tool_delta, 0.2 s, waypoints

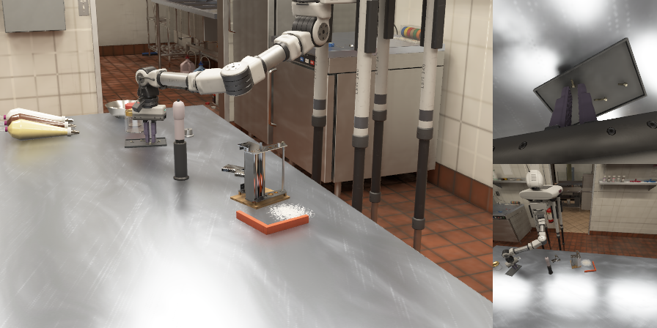R -345 627 2294, 0 100 0, -99 0 13, 11. Base. Camera 648, 0 30 95, 100 1 0

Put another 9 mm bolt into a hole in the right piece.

R500500504 B500500500
